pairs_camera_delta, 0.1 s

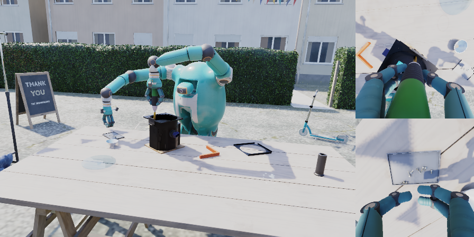R -480 57 1697, -3 96 26, 68 21 -70, 10, tips 0 -14 130, 12 13 131, -12 13 131. L -138 -94 1466, -1 97 24, -96 -8 28, 26, tips 0 21 144, 12 -23 146, -12 -22 146. Base. Camera 587, 3 -97 -26

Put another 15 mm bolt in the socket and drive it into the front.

R: position x=+0 y=+0 z=+0 grip=+1 thumb thumb_x=+0 thumb_y=+0 thumb_z=+0 index index_x=+0 index_y=+0 index_z=+0 middle middle_x=+0 middle_y=+0 middle_z=+0 | L: position x=+1 y=+4 z=+1 rotation rx=+0.0 ry=+0.1 rz=-0.2 grip=-15 thumb thumb_x=+0 thumb_y=-19 thumb_z=-8 index index_x=+0 index_y=+18 index_z=-6 middle middle_x=+0 middle_y=+15 middle_z=-5 | base forward=+0 left=+0 turn_left=+0.0
